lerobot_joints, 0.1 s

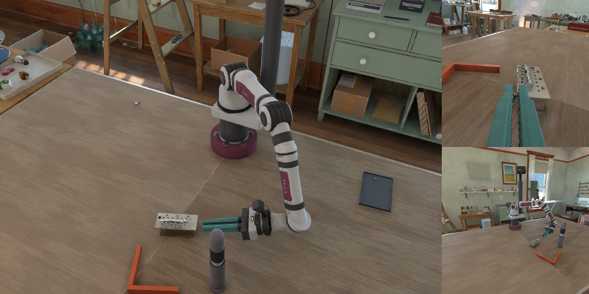R joints -46 74 74 -102 114 -66, 417 117 834, 37 -91 -19, -93 -38 -1, 6. Camera 989 457 1718, -66 -34 -67, -45 89 -1
{"j1.pos": -45.9, "j2.pos": 74.4, "j3.pos": 73.8, "j4.pos": -101.7, "j5.pos": 113.6, "j6.pos": -66.3, "grip.pos": 8}

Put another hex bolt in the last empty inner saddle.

{"j1.pos": -45.5, "j2.pos": 74.1, "j3.pos": 74.6, "j4.pos": -101.7, "j5.pos": 113.0, "j6.pos": -65.6, "grip.pos": 0}
